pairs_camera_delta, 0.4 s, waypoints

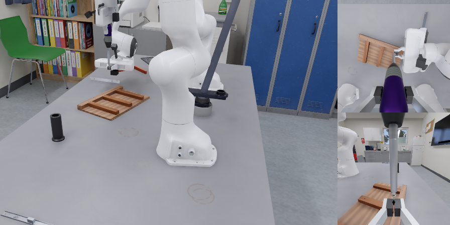R -294 -225 1547, -19 38 -91, -98 -13 15, 2. L -286 -387 1453, -4 90 43, 19 -42 89, 35. Camera 632, 5 -90 -44

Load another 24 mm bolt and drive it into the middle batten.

R: position x=+0 y=-1 z=-1 rotation rx=-0.1 ry=-0.1 rz=+0.0 grip=+1 | L: position x=+1 y=+7 z=+4 rotation rx=-0.1 ry=+0.0 rz=+0.0 grip=-35
